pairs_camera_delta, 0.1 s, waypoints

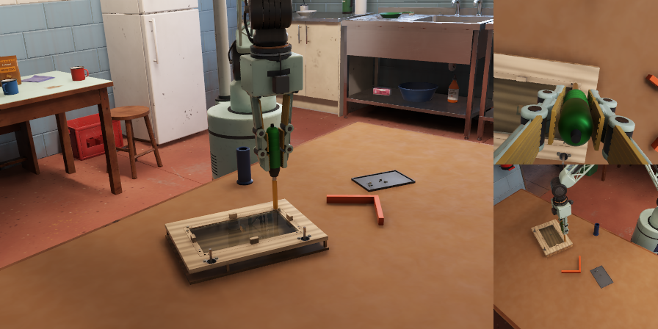R 63 -15 1207, 4 92 39, 93 -17 31, 31. Base. Camera 574, -5 -94 -35

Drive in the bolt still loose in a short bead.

position x=+0 y=-2 z=-2 rotation rx=-1.1 ry=+0.1 rz=-0.1 grip=-11 | base forward=+0 left=+0 turn_left=+0.0
